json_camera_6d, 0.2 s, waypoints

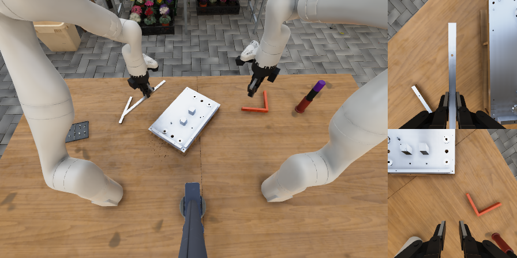R 230 -152 729, -1 49 87, 56 -72 41, 25. L -224 -168 886, 0 49 87, 77 56 -31, 11. Camera 808, 0 -49 -87
{"right": {"position": [0.230, -0.152, 0.729], "rotation": [-0.825, -0.495, 0.272, 0.565, -0.718, 0.406], "gripper": 0.025}, "left": {"position": [-0.224, -0.168, 0.886], "rotation": [0.639, -0.672, 0.374, 0.769, 0.559, -0.310], "gripper": 0.011}}

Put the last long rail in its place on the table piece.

{"right": {"position": [0.271, -0.172, 0.724], "rotation": [-0.824, -0.494, 0.278, 0.566, -0.718, 0.404], "gripper": 0.025}, "left": {"position": [-0.171, -0.164, 0.877], "rotation": [0.608, -0.697, 0.381, 0.794, 0.528, -0.300], "gripper": 0.000}}
